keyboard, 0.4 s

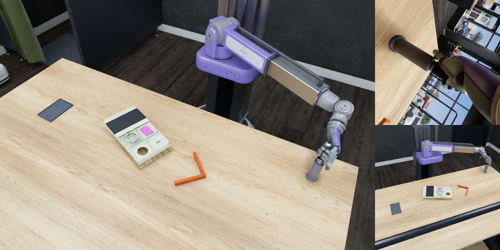R 487 884 713, -90 32 -29, 35 15 -92, 0, tips 65 96 79, 22 66 104, 5 46 93, -11 43 89, -28 46 83. Base. Camera 1021, 1 71 71, 100 -1 0

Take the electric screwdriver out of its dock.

> a2 s1 index 0 -5 -3 middle 0 4 4 ring 0 3 3 little 0 -2 -3
